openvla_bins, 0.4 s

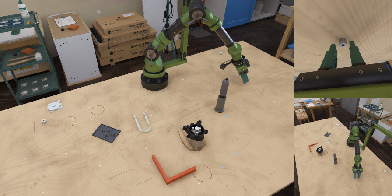R 573 -117 1250, 51 64 57, 1 -67 74, 33. Camera 783, -4 -76 -65

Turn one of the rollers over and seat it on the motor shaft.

129 136 136 123 126 120 89
